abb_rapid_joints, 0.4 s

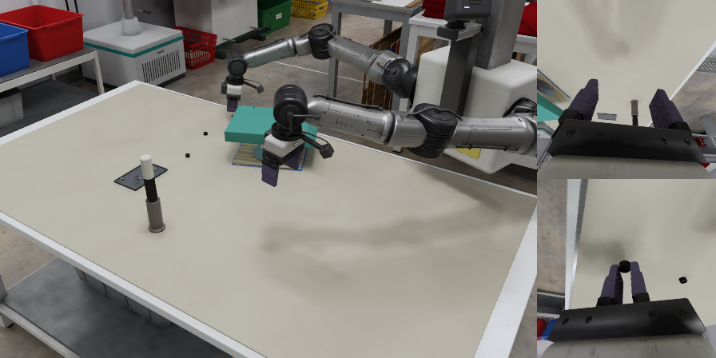R joints 36 97 -55 68 102 -66 4, 324 -803 53, 12 -8 -99, 55 83 0, 15. L joints 101 -10 -79 27 92 -97 -34, 671 -53 259, 3 -13 -99, 96 29 0, 80. Torso joints 181. Base. Camera 1321 771 899, -50 -68 -53, -80 60 -1
T_ROB_R: MoveAbsJ [35.6,97.0,-55.3,67.7,102.5,-66.3,4.5], vmax, fine, tool0;
T_ROB_R: g_MoveTo 15.5;
T_ROB_L: MoveAbsJ [101.1,-10.3,-79.2,26.7,91.6,-97.4,-34.4], vmax, fine, tool0;
T_ROB_L: g_MoveTo 79.7;
Set_torso [180.7];
Set_base [0.0,0.0,0.0];

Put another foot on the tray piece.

T_ROB_R: MoveAbsJ [38.5,100.3,-49.2,78.5,102.1,-74.1,1.7], vmax, fine, tool0;
T_ROB_R: g_MoveTo 14.8;
T_ROB_L: MoveAbsJ [101.1,-10.4,-79.2,26.5,91.6,-97.4,-34.5], vmax, fine, tool0;
